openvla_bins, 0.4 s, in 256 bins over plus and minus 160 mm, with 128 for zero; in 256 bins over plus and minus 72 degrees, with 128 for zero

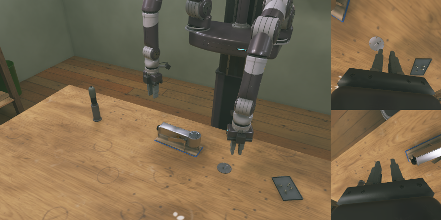R -62 -81 1342, 1 83 56, 67 41 -62, 28. L 293 168 1097, 1 82 58, 99 5 -9, 20. Base. Camera 861, -1 -83 -56

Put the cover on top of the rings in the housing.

128 128 128 128 128 128 76 104 149 140 128 174 159 53 128 128 128
